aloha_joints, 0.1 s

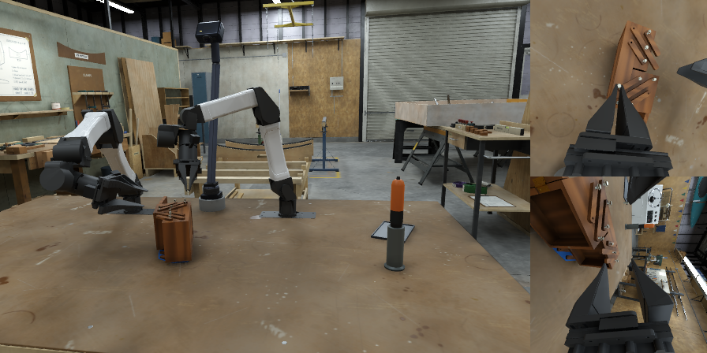R joints 13 37 72 54 19 13, 439 -48 164, -11 94 -32, -13 30 94, 40. L joints 61 11 93 67 121 -99, 341 46 169, 51 13 -85, 36 -93 8, 6. Camera 1331 450 419, -96 -17 -21, -17 99 -3
[1.068, 0.184, 1.628, 1.172, 2.105, -1.722, 0.08, 0.219, 0.646, 1.256, 0.942, 0.337, 0.219, 0.54]

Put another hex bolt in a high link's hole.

[1.105, 0.333, 1.459, 1.195, 2.150, -1.757, 0.00, 0.218, 0.646, 1.256, 0.942, 0.337, 0.219, 0.54]
